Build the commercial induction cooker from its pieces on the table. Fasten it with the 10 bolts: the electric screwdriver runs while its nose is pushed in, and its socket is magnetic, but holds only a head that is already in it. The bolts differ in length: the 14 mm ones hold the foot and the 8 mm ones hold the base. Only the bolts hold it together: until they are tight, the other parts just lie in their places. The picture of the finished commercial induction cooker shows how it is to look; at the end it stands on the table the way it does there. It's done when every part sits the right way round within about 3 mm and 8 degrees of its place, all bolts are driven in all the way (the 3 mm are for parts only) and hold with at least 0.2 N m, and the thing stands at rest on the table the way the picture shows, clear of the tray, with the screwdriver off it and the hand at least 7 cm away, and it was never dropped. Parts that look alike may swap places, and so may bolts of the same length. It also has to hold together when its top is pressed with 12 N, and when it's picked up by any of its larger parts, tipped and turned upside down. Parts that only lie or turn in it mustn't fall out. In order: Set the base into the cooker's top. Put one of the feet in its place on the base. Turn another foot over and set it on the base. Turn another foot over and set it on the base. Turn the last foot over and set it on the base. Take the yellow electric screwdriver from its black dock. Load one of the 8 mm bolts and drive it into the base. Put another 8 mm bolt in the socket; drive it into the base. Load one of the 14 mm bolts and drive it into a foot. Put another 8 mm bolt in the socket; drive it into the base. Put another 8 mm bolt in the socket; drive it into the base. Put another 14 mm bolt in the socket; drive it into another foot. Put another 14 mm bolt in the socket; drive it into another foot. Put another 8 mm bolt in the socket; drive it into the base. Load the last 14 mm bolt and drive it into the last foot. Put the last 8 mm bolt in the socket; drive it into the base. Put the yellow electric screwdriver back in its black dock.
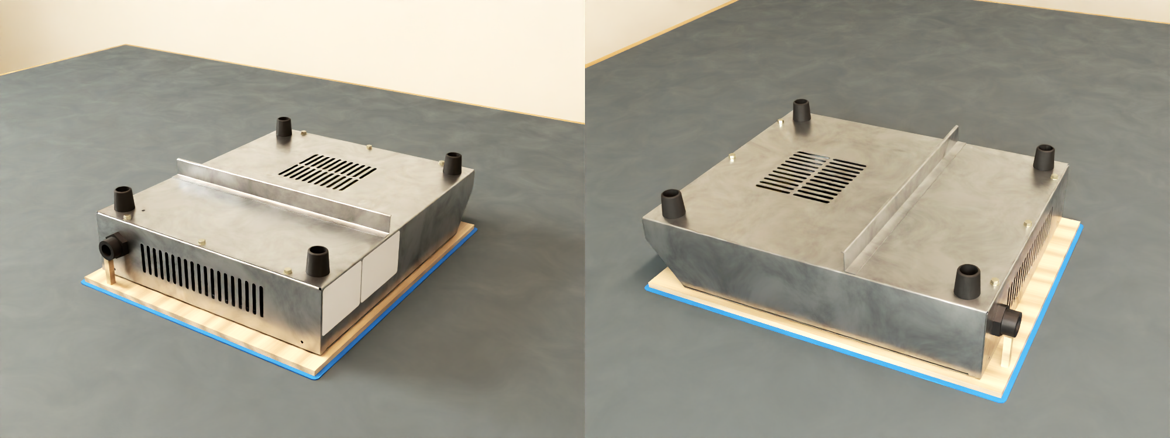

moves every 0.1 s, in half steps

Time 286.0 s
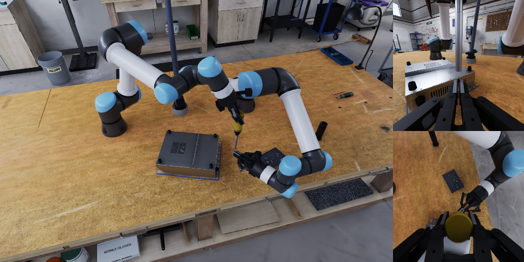C543 R544669449548587501504499400036 L544722447429500571571500571003

R499502498
R498506497
R498510497
R498512497 L500498500
R499508498
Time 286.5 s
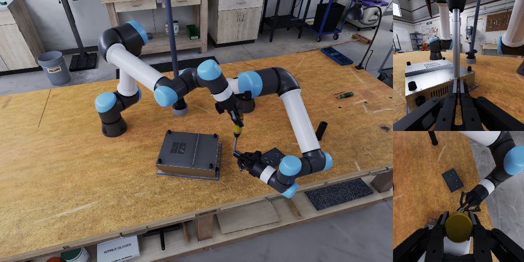C543 R544672448548587501504499400036 L544722447429500571571500571003

R500504500
R498502501
R498502501
R498502501
hold
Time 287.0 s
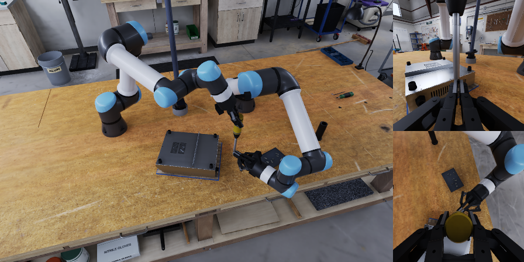C543 R543672448549587501504499400036 L544722447429500571571500571003

hold
R500502500
L500500500500500500506
hold
hold
hold
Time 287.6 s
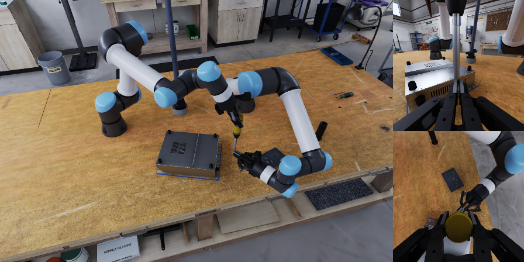C543 R543673448549587501504499400036 L544723447429500571571500571002

L500498500501500502490
hold
R498502501 L500500500
hold
hold
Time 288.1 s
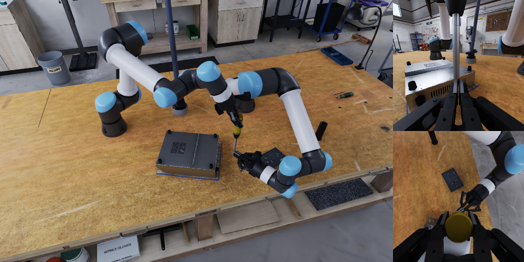C543 R543673448549587501504499400036 L544723447429499571571500571002

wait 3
R501500502
R502500503
R503498505
R502500503 L500498500
R500504500
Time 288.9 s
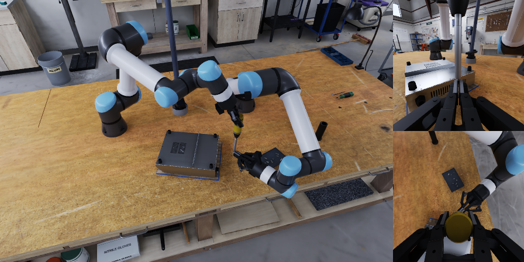C543 R544673449548588501504499400036 L544723447429499571571500571002

R498508501
R498510501
R500508500
R502508499
hold
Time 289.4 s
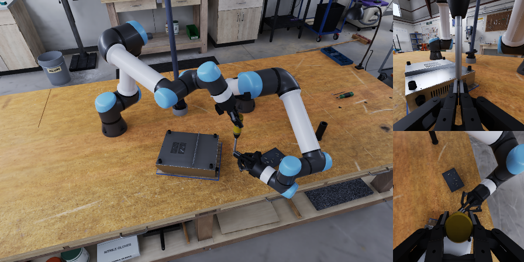C543 R544674449549587501505499400036 L544723447429500571571500571002

R502506499
R502498499
R502494499
hold
hold
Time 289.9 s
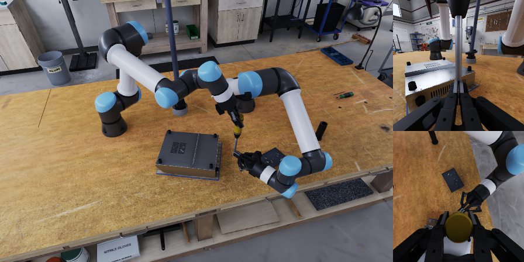C543 R544673449548587501504499400036 L544723447429499571571500571001

hold
hold
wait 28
L500500500502500499514
L500500500502500499503
hold
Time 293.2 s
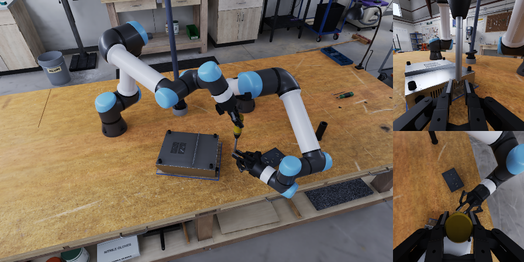C543 R544674449548588501504499400036 L544722447429499571571499571016

hold
L503500498
L510502493
R498498501 L516504489497502500500
L522508487495512496500
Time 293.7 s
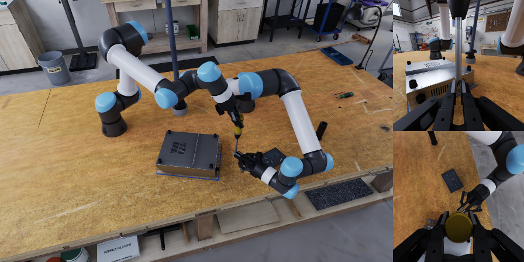C543 R544674449549587501504499400036 L546723446430500571571500570008

L528508491491522494500
L526508499486534490500
L526508506482542488500
R499496498 L527508511480548489500
R498494501 L530508511478552489500
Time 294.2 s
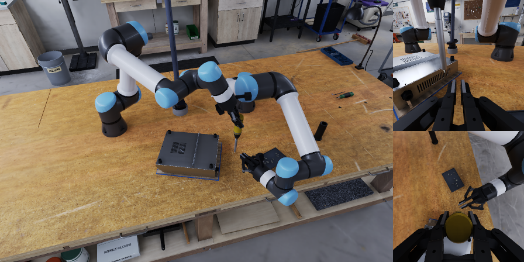C543 R544673449548588501504499400036 L554725446456516588590501545008

R497488502 L528506512476552490500
R496484505 L527506511477552492500
R490484517 L527506511477554494500
R482486534 L528508509473554497500
R471494552 L528506509473554499500
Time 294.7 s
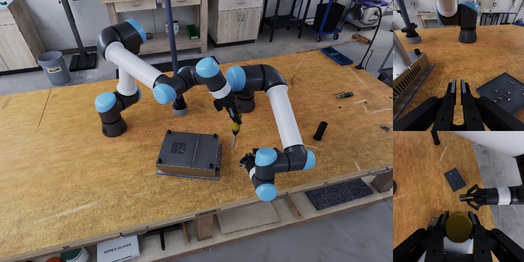C543 R542670453549587502504499400036 L562727448501538593600501498008

R463504565 L527506508475552503500
R458512576 L526506509475552506500
R454516581 L527506508473554507500
R455518575 L526506509474554508500
R462520571 L525506507475552510500
